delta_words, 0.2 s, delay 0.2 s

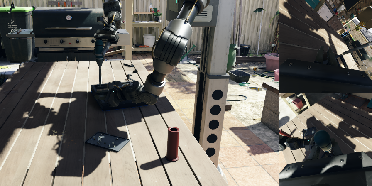R -187 257 1266, -30 64 -71, -92 -1 39, 36. L -185 444 1184, -85 25 47, 25 -58 77, 14. Base. Camera 543, 1 34 94, 100 -2 0

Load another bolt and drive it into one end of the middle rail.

R right 22 down 52 away 9 cw 1 close 36 L right 17 down 10 near 51 tipaway 27 ccw 16 tipright 32 open 3 B500500500
